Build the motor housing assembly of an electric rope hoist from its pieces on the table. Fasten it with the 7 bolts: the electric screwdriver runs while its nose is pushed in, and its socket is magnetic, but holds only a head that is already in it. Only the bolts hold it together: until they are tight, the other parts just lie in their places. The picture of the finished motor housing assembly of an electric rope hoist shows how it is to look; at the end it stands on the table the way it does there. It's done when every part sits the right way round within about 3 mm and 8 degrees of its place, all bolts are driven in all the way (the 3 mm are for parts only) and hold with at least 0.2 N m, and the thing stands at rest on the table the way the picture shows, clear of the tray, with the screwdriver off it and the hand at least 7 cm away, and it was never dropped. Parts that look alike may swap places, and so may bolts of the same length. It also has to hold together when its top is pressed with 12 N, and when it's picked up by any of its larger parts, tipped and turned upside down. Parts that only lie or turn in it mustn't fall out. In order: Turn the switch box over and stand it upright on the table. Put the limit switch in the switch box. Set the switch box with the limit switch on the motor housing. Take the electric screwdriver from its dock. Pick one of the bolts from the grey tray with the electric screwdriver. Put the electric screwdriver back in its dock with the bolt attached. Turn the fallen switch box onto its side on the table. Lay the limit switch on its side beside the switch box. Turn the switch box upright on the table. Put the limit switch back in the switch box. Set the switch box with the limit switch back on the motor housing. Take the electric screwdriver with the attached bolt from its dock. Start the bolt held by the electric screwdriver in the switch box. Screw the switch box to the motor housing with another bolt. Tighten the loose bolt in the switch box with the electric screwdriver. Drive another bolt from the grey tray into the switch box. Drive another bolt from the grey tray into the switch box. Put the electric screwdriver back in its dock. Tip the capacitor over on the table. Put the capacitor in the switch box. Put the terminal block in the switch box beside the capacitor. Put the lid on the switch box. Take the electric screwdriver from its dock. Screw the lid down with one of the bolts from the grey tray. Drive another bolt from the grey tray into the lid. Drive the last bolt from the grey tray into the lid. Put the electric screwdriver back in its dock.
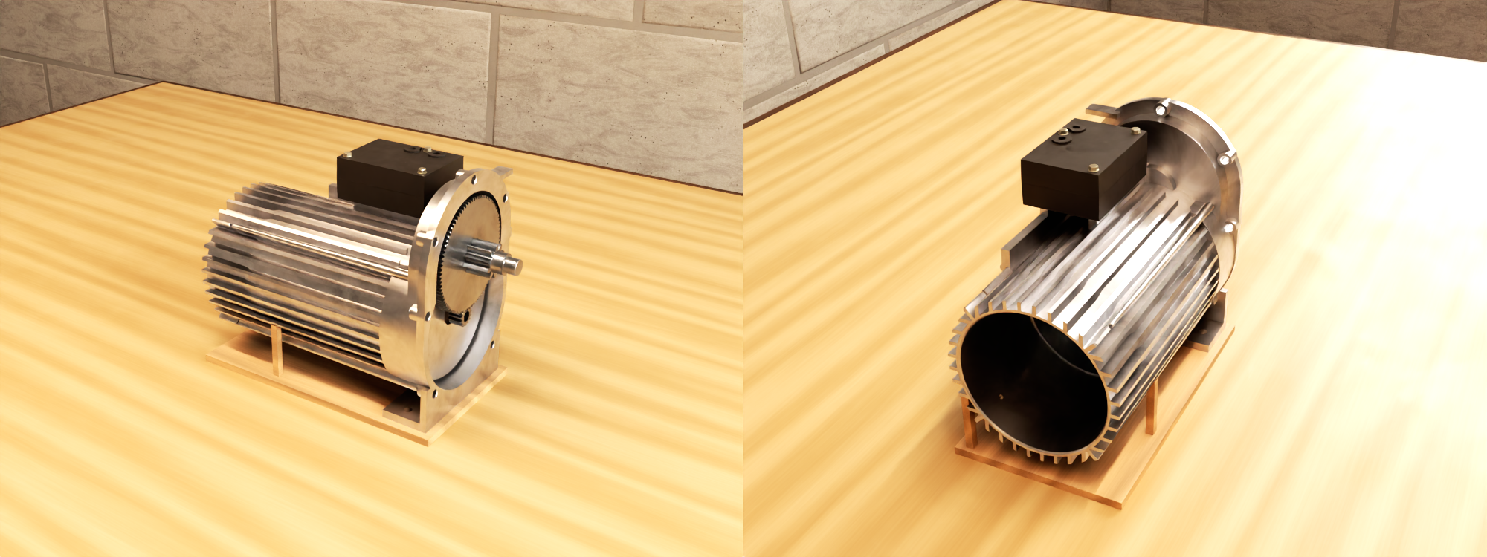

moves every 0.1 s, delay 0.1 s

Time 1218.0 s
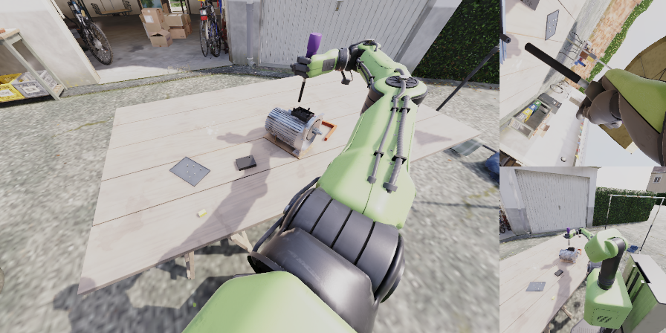C550 R540559418428512569432508427000t511560618i520549619m506544575r491536566e574547333 E452550

R499471498e500469500
R500471499e500467500
R500473500e501469500
R500478499e501472500
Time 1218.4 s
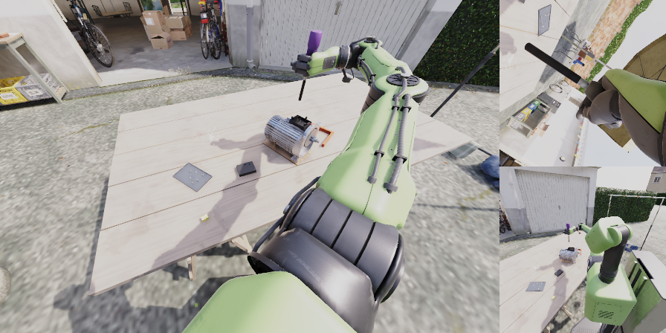C550 R540557418428512569432508427000t511560618i520549619m506544575r491536566e574546333 E452550

R500485499e501479500
R500493499e501487500
hold
hold
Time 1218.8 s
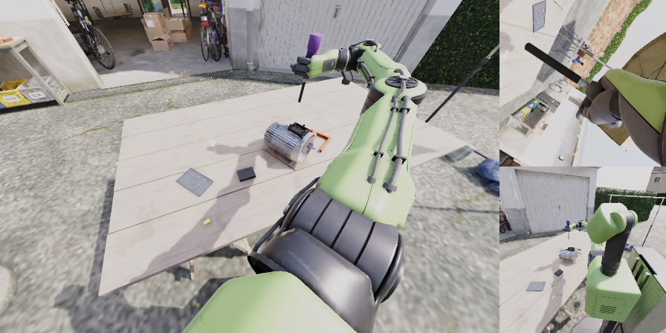C550 R540560418428512569432508427000t511560618i520549619m506544575r491536566e574548333 E452550

hold
hold
hold
R499497499
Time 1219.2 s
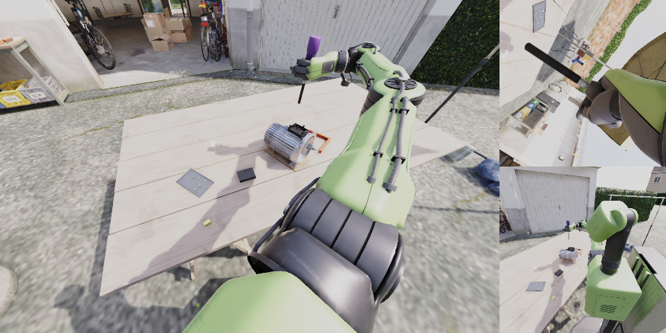C550 R540560418428512569432508427000t511560618i520549619m506544575r491536566e574548333 E452550

R499492499
R499484499e500485500
R500477499e500475500
R500472498e500470500
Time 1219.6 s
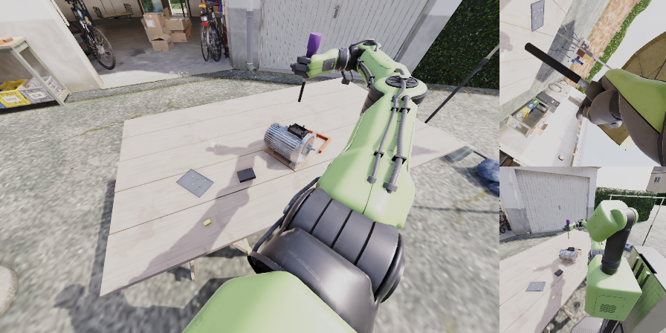C550 R540559418428512569432508427000t511560618i520549619m506544575r491536566e574547333 E452550

R500471498e500468500
R499471499e500467500
R499474500e501469500
R500479499e501473500
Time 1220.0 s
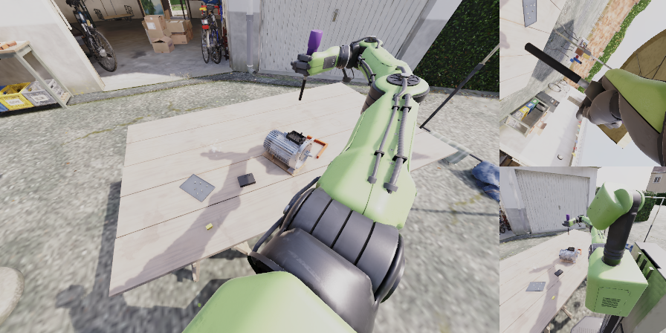C550 R540557418428512569432508427000t511560618i520549619m506544575r491536566e574546333 E452550

R500486499e501480500
hold
hold
hold
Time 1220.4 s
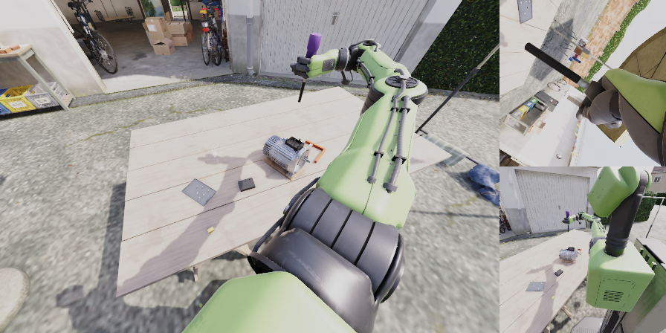C550 R540559418428512569432508427000t511560618i520549619m506544575r491536566e574548333 E452550

hold
hold
hold
R498498499 B500500505
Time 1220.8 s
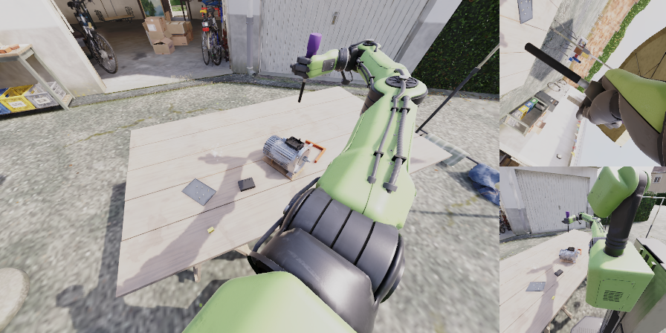C550 R540559418428512569432508427000t511560618i520549619m506544575r491536566e574547333 E452550

R490498499500499499500 B500500517
R475499499500497499500 B500500533
R461499499500496499500 B500500547
R456498497500496499500 B500500558
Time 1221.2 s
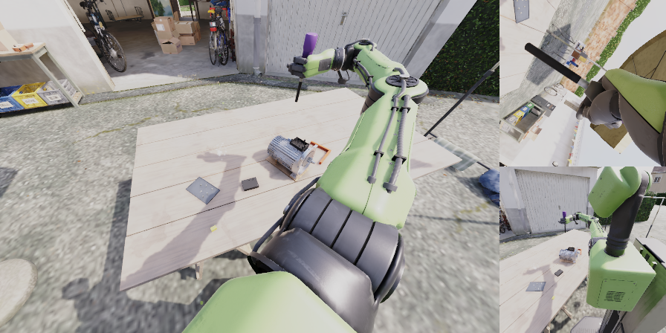C550 R534559418427512567433508426000t511560618i520549619m506544575r491536566e573547333 E452550

R462498495500497500500 B500500566
R472498494500497500500 B500500569
R483499495 B500500567
R495499498 B500500562
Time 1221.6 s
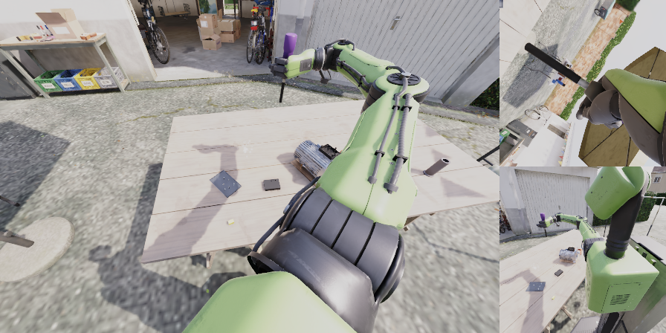C550 R519559416423512563437509423000t511560618i520549619m506544575r491536566e574546333 E452550

R507499500 B500500554
R518499502499501500500 B500500542
R528498503499503500500 B500500527
R538498503499504500500
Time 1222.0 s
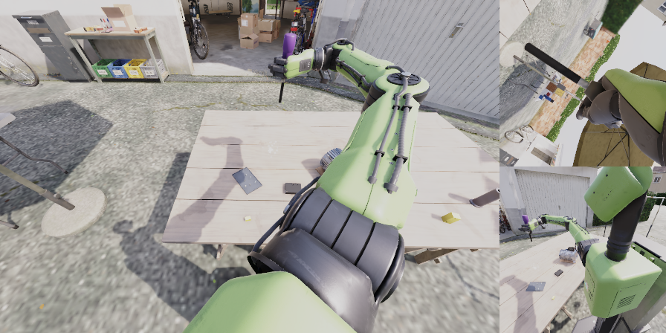C550 R521559417424512564437509423000t511560618i520549619m506544575r491536566e575546333 E452550

R543499501499504500500
R537499499500503500500
R521498499500502499500
R507498499
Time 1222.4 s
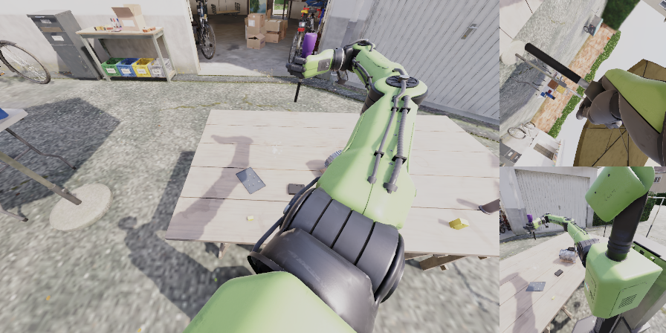C550 R537559418427511568433508427000t511560618i520549619m506544575r491536566e574547333 E452550

R501498499
R499499499
hold
hold
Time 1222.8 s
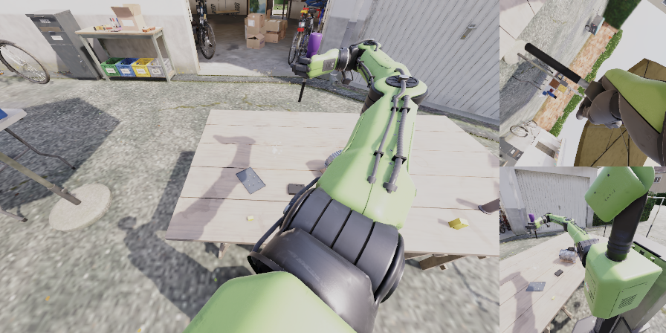C550 R540559418428512568432508427000t511560618i520549619m506544575r491536566e574547333 E452550

hold
hold
hold
hold
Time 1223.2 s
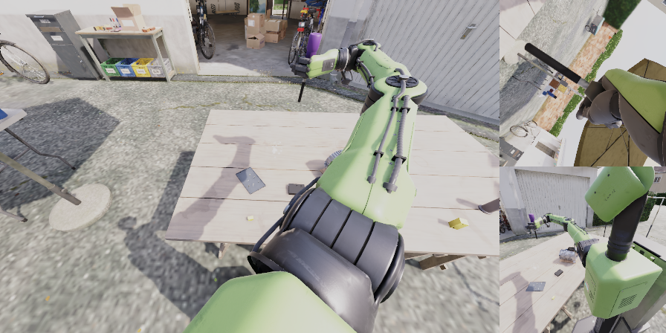C550 R540559418428512568432508427000t511560618i520549619m506544575r491536566e574547333 E452550

hold
R500497499
R500495499
R499495499
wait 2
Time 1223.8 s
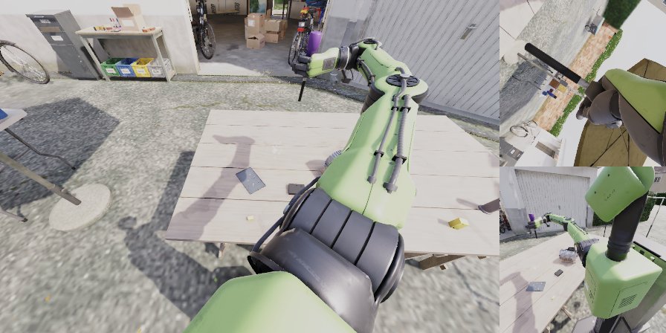C550 R540558418428512568432508427000t511560618i520549619m506544575r491536566e574547333 E452550

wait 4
R499500499
R495508501
R490519503500501500500
R486530505500502501500
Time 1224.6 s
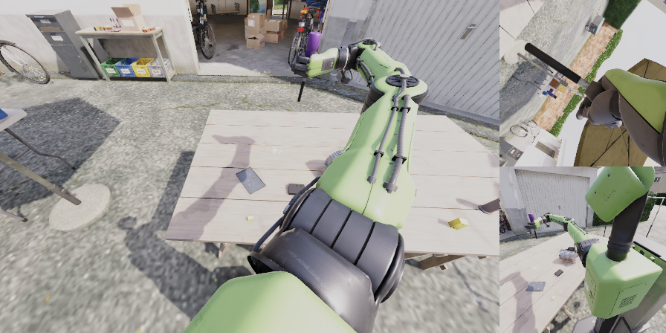C550 R539559418428512568432509427000t511560618i520549619m506544575r491536566e574547333 E452550

R484537506500503502500
R483541504500503502500
R482542501500503501500
R481541499500503501500
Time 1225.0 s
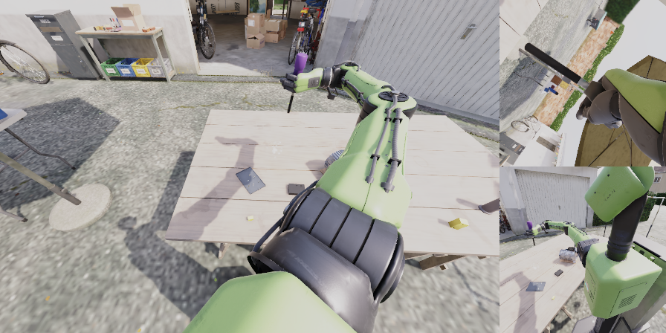C550 R532575421430509571429507430000t511560618i520549619m506544575r491536566e575556333 E452550

R480540497500504501500
R480539496499504500500
R481539494499504500500
R481538491500504500500
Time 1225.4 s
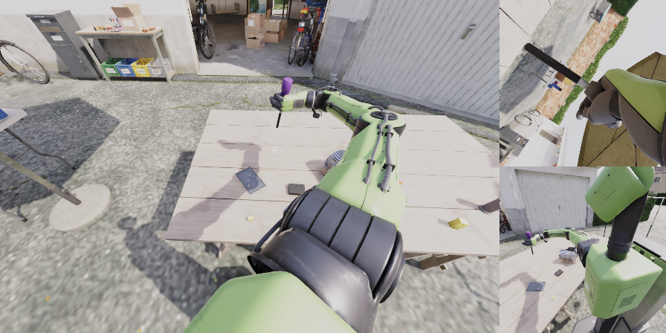C550 R523593420434508575425506434000t511560618i520549619m506544575r491536566e576567331 E452550

R479538489500504500500
R479536488499504500500
R479536485499504499500
R479536483499504499500
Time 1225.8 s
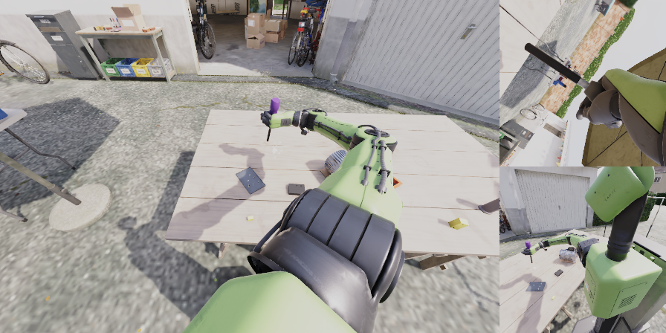C550 R514610416439506579421505439000t511560618i520549619m506544575r491536566e576578327 E452550

R479535481499504499500
R480533480499504499500m500500497
R480532478498505498500
R479530475498505498500
